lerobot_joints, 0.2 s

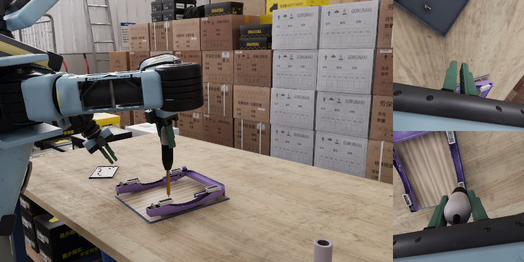R joints 118 53 -92 122 82 -88 78, 459 -228 236, 21 -3 -98, -16 -99 -1, 35. L joints 74 50 -71 116 45 -67 -40, 508 185 86, 45 -22 -87, 84 -21 49, 8. Torso joints 441. Base. Camera -234 -1089 514, 67 71 -22, 72 -69 -2
{"right_j1.pos": 118.0, "right_j2.pos": 52.6, "right_j3.pos": -91.9, "right_j4.pos": 121.9, "right_j5.pos": 82.1, "right_j6.pos": -87.7, "right_j7.pos": 78.3, "right_grip.pos": 32, "left_j1.pos": 74.4, "left_j2.pos": 49.9, "left_j3.pos": -70.6, "left_j4.pos": 116.0, "left_j5.pos": 45.2, "left_j6.pos": -66.7, "left_j7.pos": -40.0, "left_grip.pos": 7, "t1.pos": 440.6, "forward.pos": 0.0, "left.pos": 0.0, "turn_left.pos": 0.0}

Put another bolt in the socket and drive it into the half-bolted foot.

{"right_j1.pos": 118.0, "right_j2.pos": 52.5, "right_j3.pos": -91.9, "right_j4.pos": 121.8, "right_j5.pos": 82.3, "right_j6.pos": -87.9, "right_j7.pos": 78.4, "right_grip.pos": 0, "left_j1.pos": 72.4, "left_j2.pos": 49.8, "left_j3.pos": -67.6, "left_j4.pos": 114.0, "left_j5.pos": 48.6, "left_j6.pos": -69.7, "left_j7.pos": -29.5, "left_grip.pos": 8, "t1.pos": 440.5, "forward.pos": -0.1, "left.pos": 0.0, "turn_left.pos": 0.0}
